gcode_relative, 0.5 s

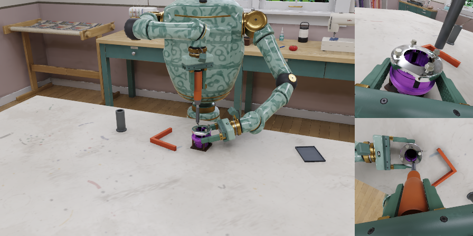R 504 26 249, -1 1 -100, 53 -85 -1, 34. L 527 49 50, 25 -94 -21, -97 -26 0, 80. Base. Camera 1846 183 705, -90 -16 -40, -17 99 -1

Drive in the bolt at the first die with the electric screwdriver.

T1 G91 G1 X0.6 Y0.8 Z-4.8 A0.0 B0.0 C0.0 S1.1
T2 G91 G1 X0.0 Y0.0 Z0.0 A0.0 B0.0 C0.0 S67.8
